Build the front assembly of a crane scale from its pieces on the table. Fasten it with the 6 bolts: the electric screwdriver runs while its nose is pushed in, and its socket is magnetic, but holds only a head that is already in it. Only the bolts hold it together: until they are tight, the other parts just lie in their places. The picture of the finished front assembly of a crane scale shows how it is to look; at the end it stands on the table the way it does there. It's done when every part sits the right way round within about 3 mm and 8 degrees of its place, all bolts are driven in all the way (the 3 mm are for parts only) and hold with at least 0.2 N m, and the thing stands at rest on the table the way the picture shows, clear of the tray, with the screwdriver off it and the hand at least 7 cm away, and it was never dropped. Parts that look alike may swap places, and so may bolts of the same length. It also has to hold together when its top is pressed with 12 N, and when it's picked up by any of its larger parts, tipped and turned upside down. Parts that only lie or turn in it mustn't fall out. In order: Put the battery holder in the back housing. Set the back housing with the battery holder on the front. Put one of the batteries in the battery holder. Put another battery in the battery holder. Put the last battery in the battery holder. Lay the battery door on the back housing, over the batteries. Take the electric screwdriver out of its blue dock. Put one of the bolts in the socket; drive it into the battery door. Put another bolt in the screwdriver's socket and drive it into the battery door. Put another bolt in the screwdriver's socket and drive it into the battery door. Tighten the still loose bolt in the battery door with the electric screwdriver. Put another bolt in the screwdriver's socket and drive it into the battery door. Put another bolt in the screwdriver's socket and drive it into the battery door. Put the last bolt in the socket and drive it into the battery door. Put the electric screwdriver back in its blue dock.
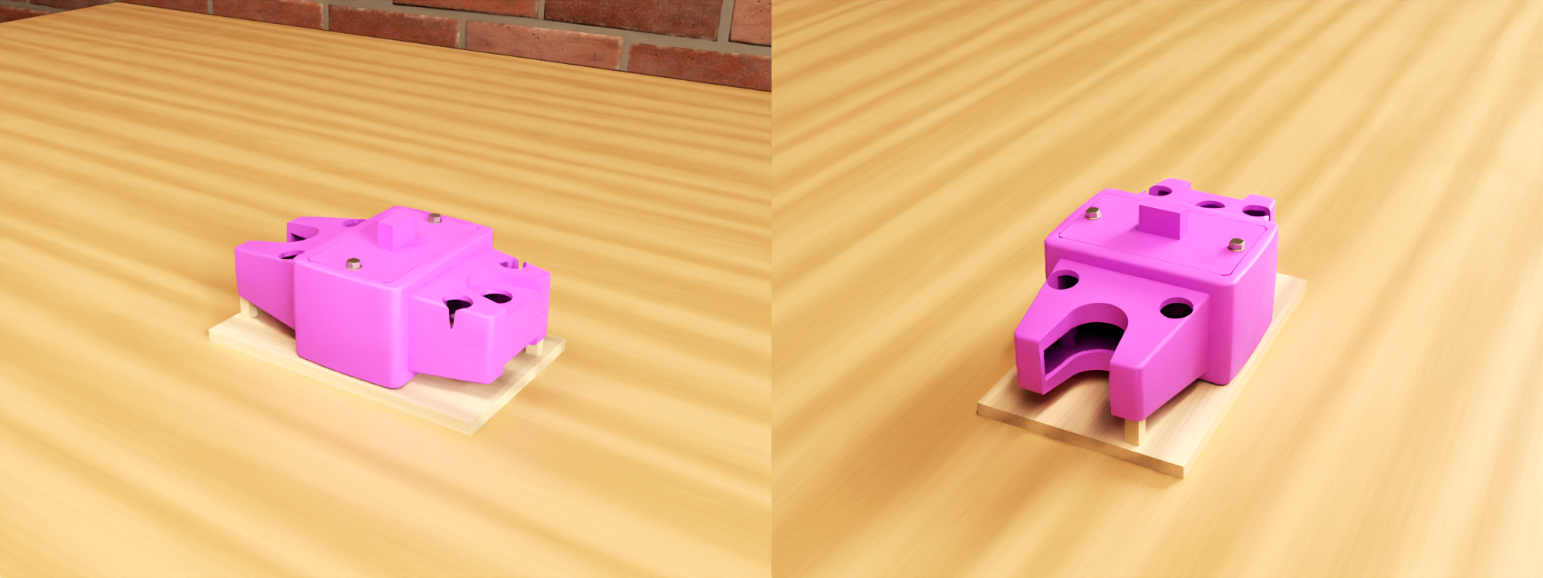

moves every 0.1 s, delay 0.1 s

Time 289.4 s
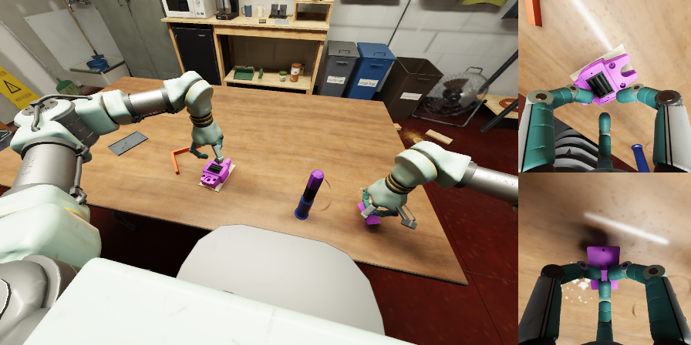C551 R587630315500600500409500542008t500487632i510506632m490506632e634558264 L457613360500600500537500593036t500526633i522487633m477487633e396555324

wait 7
R500498499m501499500
R500495500
R499490501
R499481501
R499471501
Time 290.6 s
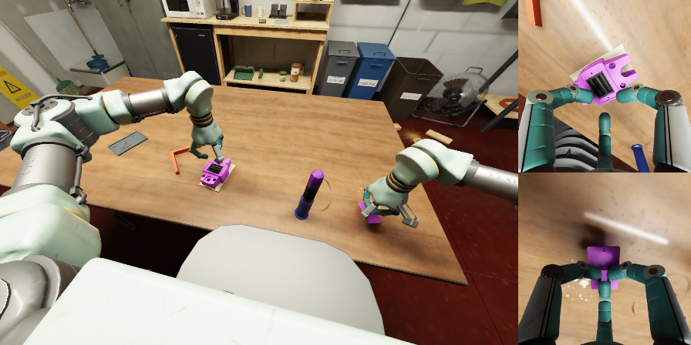C551 R587628316500600500409500542008t500487632i510506632m490506632e634557264 L457613360500600500537500593036t500526633i522487633m477487633e396555324

R499460502
R499453504
R501448505
R502445505
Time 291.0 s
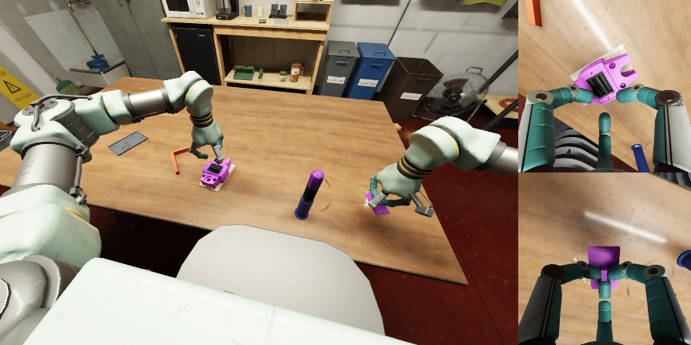C551 R587614317500600500409500542008t500487632i510506632m490506632e634551264 L457613360500600500537500593036t500526633i522487633m477487633e396555324

R503443505e496467503
R503442505 Le502504501
R503442506
R502444505
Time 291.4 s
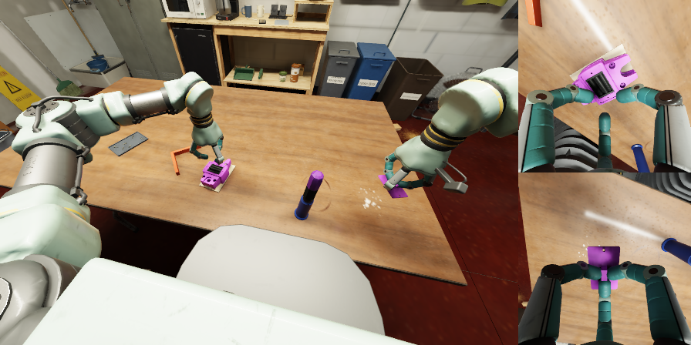C551 R589595319500600500409500541008t500487632i510506632m490506632e635541265 L458614358500600500536500593036t500526633i522487633m477487633e397556322

R501446505
R499453504
R499464503
R500476502
